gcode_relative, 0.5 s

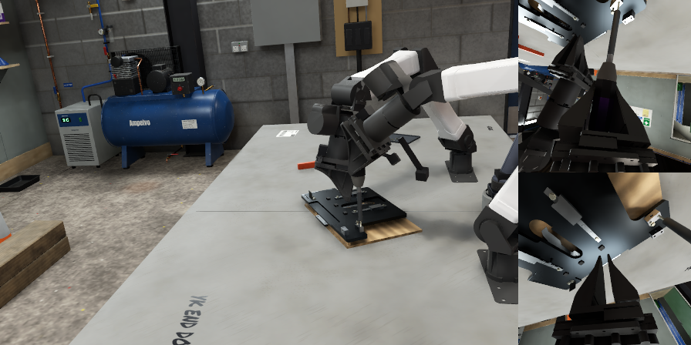R 368 66 69, 23 17 -96, -5 99 16, 11. L 340 161 172, 70 -35 -62, 46 89 1, 30. Camera 276 1222 540, 25 -91 -32, -97 -23 -10

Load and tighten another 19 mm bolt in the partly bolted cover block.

T1 G91 G1 X0.1 Y0.3 Z0.0
T2 G91 G1 X0.1 Y-0.2 Z-0.6 A0.0 B0.0 C0.0 S19.2
